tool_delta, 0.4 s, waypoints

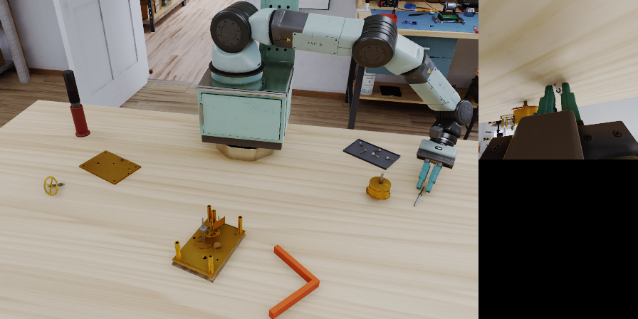R 510 701 900, -39 72 -57, 82 0 -57, 14. Camera 719, 0 56 83, 100 0 0

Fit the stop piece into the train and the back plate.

R500499500500500500486
